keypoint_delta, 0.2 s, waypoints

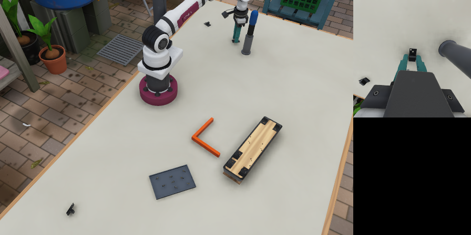R 316 986 1339, 0 100 0, 14 0 -99, 23. Camera 1764, 0 78 63, 100 -1 0

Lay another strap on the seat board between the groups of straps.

R500500500501499495499500505
